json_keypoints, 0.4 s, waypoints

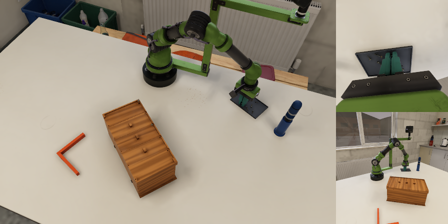R 31 424 16, -6 3 -100, -40 -92 0, 7. Camera 871 370 1014, -54 -20 -82, -36 93 1
{"arm": {"points": [38.6, 420.8, 135.7, 36.2, 436.6, 16.0, 25.6, 412.2, 16.0]}}

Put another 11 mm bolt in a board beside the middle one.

{"arm": {"points": [37.8, 420.6, 138.2, 33.8, 433.3, 18.5, 25.9, 414.9, 18.5]}}
